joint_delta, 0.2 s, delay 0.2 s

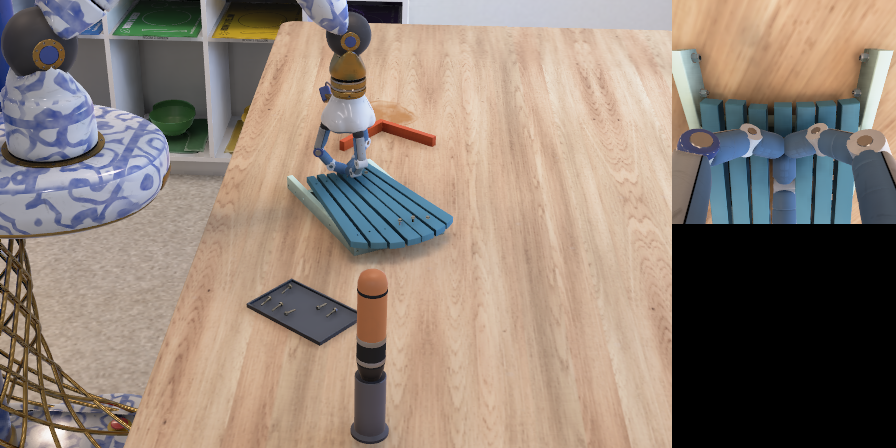R joints -32 47 -14 98 17 37 8, 513 180 42, 0 0 -100, 100 0 0, 0, tips 0 -8 132, 7 4 133, -6 4 133. Torso joints 529. Base. Camera 632 -1567 903, -7 87 -48, 100 8 0

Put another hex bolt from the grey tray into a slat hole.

R500499500502500499500504t500497500i503501500m497501500 B500500500
